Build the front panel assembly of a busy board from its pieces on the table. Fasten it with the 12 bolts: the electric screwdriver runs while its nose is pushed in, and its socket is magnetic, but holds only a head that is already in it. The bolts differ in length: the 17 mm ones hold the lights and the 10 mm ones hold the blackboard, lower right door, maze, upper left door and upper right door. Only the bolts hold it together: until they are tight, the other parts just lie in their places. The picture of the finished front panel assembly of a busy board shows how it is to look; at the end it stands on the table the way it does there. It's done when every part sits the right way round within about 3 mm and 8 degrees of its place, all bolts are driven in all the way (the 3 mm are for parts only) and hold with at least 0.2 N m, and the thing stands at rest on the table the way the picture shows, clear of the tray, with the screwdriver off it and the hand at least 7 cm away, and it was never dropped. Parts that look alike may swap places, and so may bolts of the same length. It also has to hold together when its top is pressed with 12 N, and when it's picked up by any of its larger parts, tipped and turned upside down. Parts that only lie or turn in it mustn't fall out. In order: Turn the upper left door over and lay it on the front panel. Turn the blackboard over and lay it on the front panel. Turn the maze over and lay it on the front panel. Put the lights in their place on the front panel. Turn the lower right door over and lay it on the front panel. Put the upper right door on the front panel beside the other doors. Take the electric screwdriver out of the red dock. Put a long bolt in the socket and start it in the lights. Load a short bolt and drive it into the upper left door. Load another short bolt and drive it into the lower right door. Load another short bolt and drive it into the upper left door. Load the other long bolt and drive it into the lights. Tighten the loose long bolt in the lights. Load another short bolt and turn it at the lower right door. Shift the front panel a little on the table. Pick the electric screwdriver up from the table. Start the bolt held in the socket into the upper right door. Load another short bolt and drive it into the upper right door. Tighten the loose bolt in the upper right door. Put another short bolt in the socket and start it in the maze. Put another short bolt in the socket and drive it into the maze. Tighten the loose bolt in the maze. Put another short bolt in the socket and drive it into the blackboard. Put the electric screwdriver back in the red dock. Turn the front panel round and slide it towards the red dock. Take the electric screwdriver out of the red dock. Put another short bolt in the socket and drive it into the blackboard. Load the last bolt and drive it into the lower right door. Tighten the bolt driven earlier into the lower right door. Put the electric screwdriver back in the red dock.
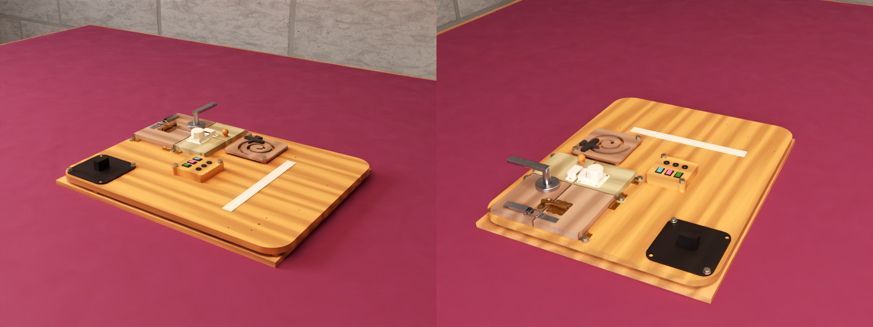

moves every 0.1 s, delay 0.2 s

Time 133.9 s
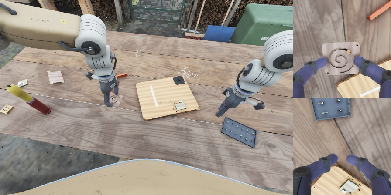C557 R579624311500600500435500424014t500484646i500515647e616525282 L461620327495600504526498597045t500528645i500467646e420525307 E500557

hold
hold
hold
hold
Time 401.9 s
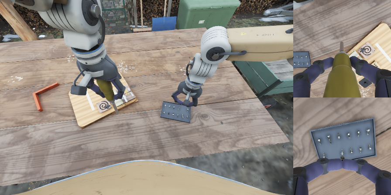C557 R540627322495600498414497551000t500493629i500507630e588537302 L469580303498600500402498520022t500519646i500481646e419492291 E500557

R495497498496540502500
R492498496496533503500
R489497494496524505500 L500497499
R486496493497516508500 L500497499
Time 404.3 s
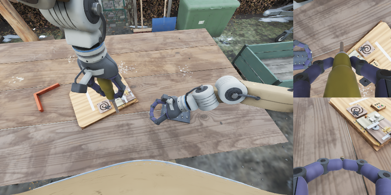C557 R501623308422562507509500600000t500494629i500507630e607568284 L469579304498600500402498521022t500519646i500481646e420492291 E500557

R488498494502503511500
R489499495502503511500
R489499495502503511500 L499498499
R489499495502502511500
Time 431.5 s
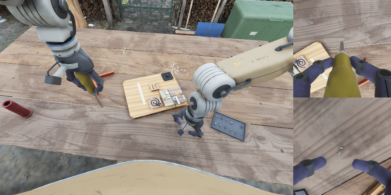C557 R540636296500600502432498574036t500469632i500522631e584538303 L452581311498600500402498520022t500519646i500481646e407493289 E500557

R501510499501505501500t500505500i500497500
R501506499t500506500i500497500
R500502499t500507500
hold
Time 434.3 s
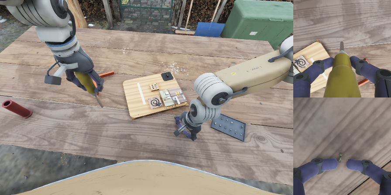C557 R540642295497600505444494583012t500485630i500514631e586545302 L452581311498600500402498520022t500519646i500481646e407493289 E500557

R500504499501502500500
R500503499
R500502499
R500502499
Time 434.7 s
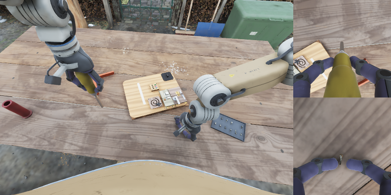C557 R540644295497600506446494584012t500485630i500514631e586546302 L452581311498600500402498520022t500519646i500481646e407493289 E500557

R500502499
R500501499
R500501499
R500499499
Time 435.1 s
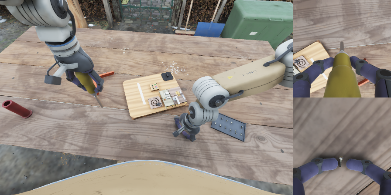C557 R540645296498600506446494584012t500485630i500514631e586548302 L452581311498600500402498520022t500519646i500481646e407493289 E500557

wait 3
Rt500499501
hold
hold
Rt500501500i500498499
R500501500t500503499i500495498
R500502500
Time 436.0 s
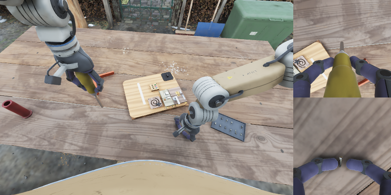C557 R540645296498600506446494584012t500485630i500514631e586548302 L452581311498600500402498520022t500519646i500481646e407493289 E500557

R500502499t500503499i500496498
hold
hold
Rt500500501i500500501
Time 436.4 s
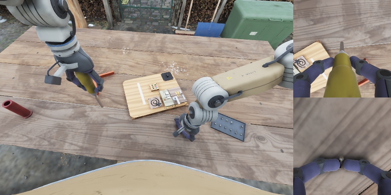C557 R540646296498600506446494584005t500489628i500510629e586548302 L452581312498600500402498520022t500519646i500481646e407493289 E500557

Rt500501501i500499500
hold
Rt500501501i500498499
Rt500501501
Ri500498500
Rt500501501
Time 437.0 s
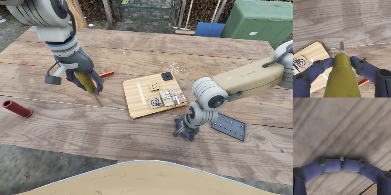C557 R540646296498600506446494584000t500491627i500508628e586548302 L452581312498600500402498520022t500519646i500481646e407493289 E500557

hold
Rt500501501i500498500
hold
hold
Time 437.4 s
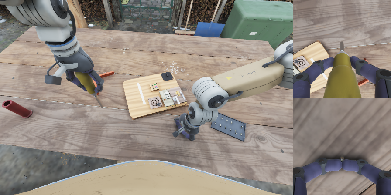C557 R540646296498600506446494584000t500492627i500507628e586548302 L452581312498600500402498520022t500519646i500481646e407493289 E500557

R499501500t500501501
hold
hold
Rt500502500i500497499
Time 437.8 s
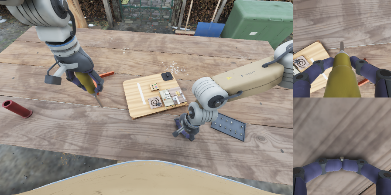C557 R540646296498600506446494584000t500492628i500507629e586548302 L452581312498600500402498520022t500519646i500481646e407493289 E500557

R500499499t500503500i500495498
R500496499
R500493499t500504499
R500490499i500494497
R500488499t500504498 Li500542474
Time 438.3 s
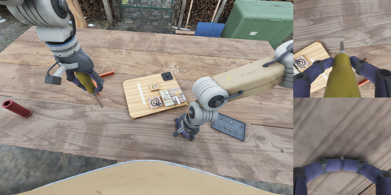C557 R540646296497600506446494584000t500492628i500506629e586548302 L452581312498600500402498520022t500519646i500481646e407493289 E500557

R500486499i500493496
R500490499
Rt500504498
R500498499
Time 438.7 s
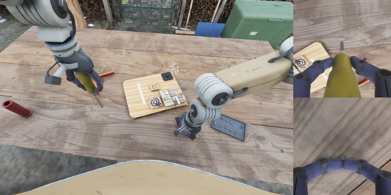C557 R540641296497600506446493584000t500493629i500506630e587545302 L452581311498600500402498520022t500519646i500481646e407493289 E500557

hold
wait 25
R500495499
R500489500
R498482505499502501500 L500497499
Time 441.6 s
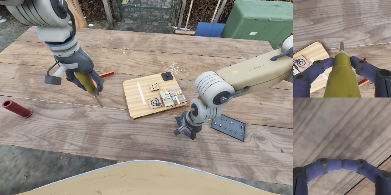C557 R540640296498600506446494584000t500493629i500506630e586544302 L452581311498600500402498520022t500519646i500481646e407493289 E500557

R495477511497506501500
R491476521495511502500 Lt500469483
R487479529494515504500
R484484530494516506500 L500497499
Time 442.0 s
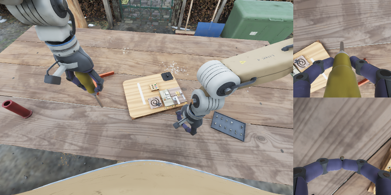C557 R539632299497600503452495587000t500493629i500506630e587539302 L452581312498600500402498520022t500519646i500481646e407493289 E500557

R482489524495514507500
R479492516496512509500e498500501 L500497499
R477495506497509510500
R477496501498507511500 L500497499
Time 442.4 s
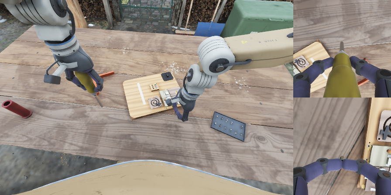C557 R531627311487599496472500596000t500493629i500506630e588536302 L452581312498600500402498520022t500519646i500481646e407493288 E500557

R477496499498507511500
R477497499498507511500 L500497499
R477497499498506511500
R477497498499506512500 L500497499
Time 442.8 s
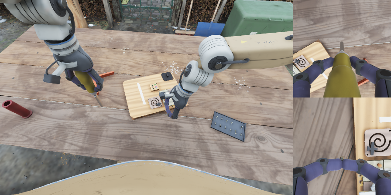C557 R520625312472596495484500599000t500493629i500506630e589538302 L452580312498600500402498520022t500519646i500481646e406493288 E500557

R478497497499506512500
R479497497499505512500 L500497499
R480497497500505512500 L500497499
R479497498500505512500
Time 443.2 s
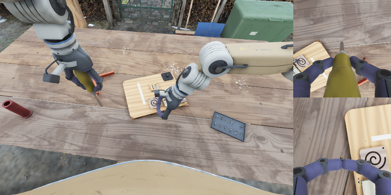C557 R510625312456590496492501600000t500493629i500506630e591544301 L452580312498600500402498520022t500519646i500481646e406493288 E500557

R479497498500505511500e503513496 L500497499
R480497499500505511500
R481497498500505512500t500504497 L500497499
R481498498501505512500
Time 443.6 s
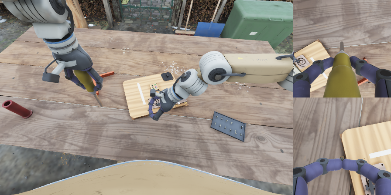C557 R502624311443582499499500600000t500493629i500506630e593551299 L452580312498600500402498520022t500519646i500481646e406493288 E500557

R482498498501504512500 L500497499
R483498499501504512500 L500497499
R483498499501504511500
R483498498501503512500
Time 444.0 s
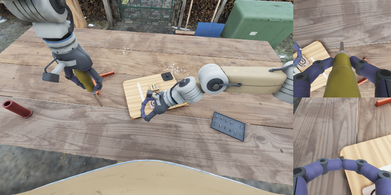C557 R492623311428570504506500600000t500493629i500506630e594558296 L452580312498600500402498520022t500519646i500481646e406493288 E500557

R483498498501503512500 L500498499
R484498498502503512500e498518493 L500497499
R485498498502503511500 L500497499
R486499498502503511500i500494497 L500497499
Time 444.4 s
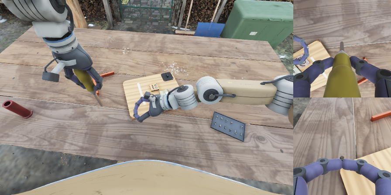C557 R484623311418557509511501599000t500493629i500506630e594567292 L452579312498600500402498520022t500519646i500481646e406492288 E500557

R486498499502503512500
R487498498502503512500 L500497499
R487498498502502511500
R488499498502502511500
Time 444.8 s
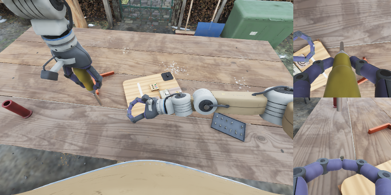C557 R477622311410542514515500599000t500493629i500506630e593574289 L452579312498600500402498520022t500519646i500481646e406492288 E500557

R489499498502502512500 L499497499
R490499499502502512500 L501497499
R492499499502501511500 L505498499
R493499498502501510500 L510499499500501500500
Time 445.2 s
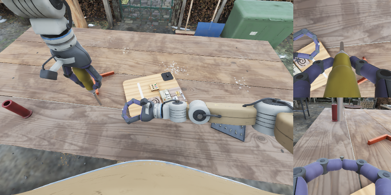C557 R472621311405526517517500598000t500493629i500506630e590582284 L451578313498600500402498520022t500519646i500481646e406492288 E500557

R493499498502501510500 L515500500
R494499499502501510500 L518500499
R494499499502501510500 L520501499
R495499498502501508500 L520501499
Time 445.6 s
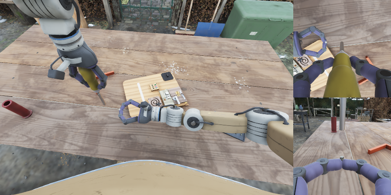C557 R469621311403513518519500598000t500493629i500506630e586588279 L455579313498600500402498521022t500519646i500481646e410492289 E500557

R497499498501501505500 L519503498
R499499499501500503500 L516505498
L512507498
L509506498
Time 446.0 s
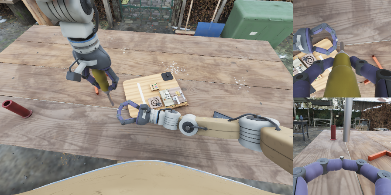C557 R466621311402501520520500598000t500493629i500506630e582592276 L464581313498600500402498521022t500519646i500481646e417493291 E500557

L505503499
L503501499
hold
hold
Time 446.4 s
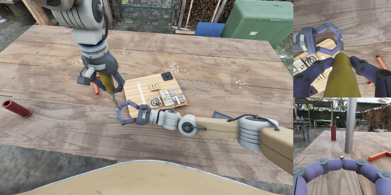C557 R466621311402500519519500598000t500493629i500506630e581593276 L468583313498600500402498521022t500519646i500481646e421495293 E500557

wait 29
L500498499500499500500
L500499497500493500500
L499500495500487500500
L499500494500484500500e499500501
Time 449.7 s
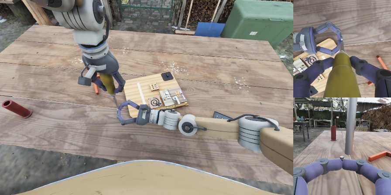C557 R466621311402500519519500598000t500493629i500506630e581593276 L468584313498600500402498521022t500519646i500481646e421495294 E500557

L499499495500484500500
L500499496500484500500
L500500497500484500500
L500499499500484500500
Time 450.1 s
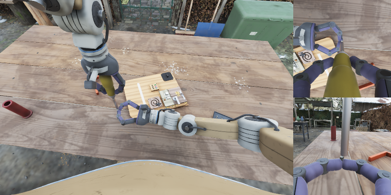C557 R466621311402500519519500598000t500493629i500506630e581593276 L467585311498600499400498502022t500519646i500481646e420496294 E500557

L500499499500483500500
L500499498500484500500
L501499498500485500500
L501498498500491500500
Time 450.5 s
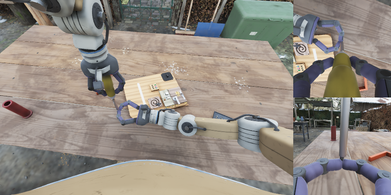C557 R466621311402500519519500598000t500493629i500506630e581593276 L467585311498600499403498474022t500519646i500481646e420498295 E500557

L500498497
L499498498
L498498499
L499498500
